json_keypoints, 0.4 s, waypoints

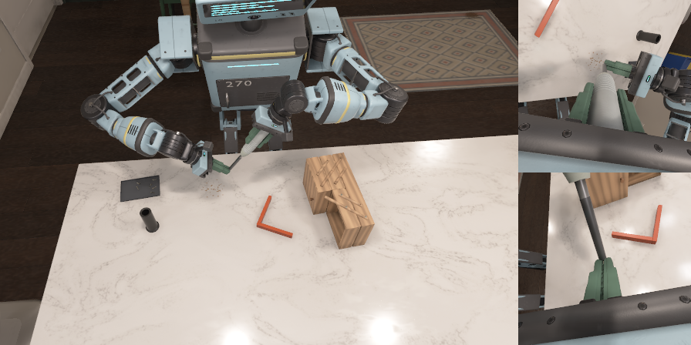R 396 -118 169, 0 73 -68, 100 0 0, 1. L 397 -17 305, 0 -54 -84, 0 -84 54, 32. Base. Camera 1159 -60 1166, -60 4 -80, 8 100 -1
{"right": {"points": [395.8, -206.0, 250.3, 385.6, -117.8, 168.9, 406.7, -117.8, 168.9]}, "left": {"points": [396.7, 48.5, 405.4, 397.0, -38.8, 319.0, 396.8, 5.1, 290.5]}, "base": [0.0, 0.0, 0.000]}

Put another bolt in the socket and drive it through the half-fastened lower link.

{"right": {"points": [395.6, -206.2, 250.3, 385.9, -118.1, 168.9, 406.1, -118.1, 168.9]}, "left": {"points": [396.6, 49.3, 407.1, 396.8, -24.8, 312.2, 396.8, -7.0, 300.7]}, "base": [0.1, 0.3, 0.000]}
